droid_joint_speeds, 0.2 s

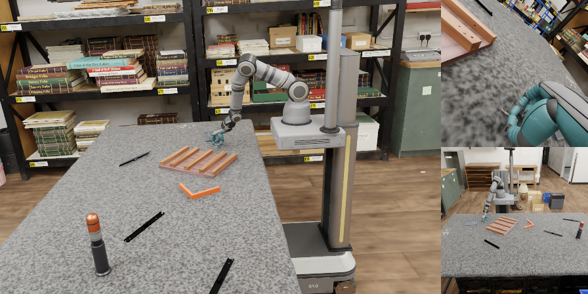R joints -1 55 -27 117 -25 -28 53, 461 -172 -1, 6 9 -99, 84 -54 0, 0, tips 14 33 90, 16 44 91, 6 37 58. Torso joints 572. Base. Camera 408 1757 743, 2 -93 -36, -100 0 -6

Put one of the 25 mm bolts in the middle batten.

[0.02, -0.31, -0.01, 0.14, -0.16, 0.14, 0.02, 1.00, 0.003, 0.006, -0.005, 0.000, 0.000, 0.000, 0.000, 0.000, 0.000, 0.000, 0.000, 0.000, 0.00]
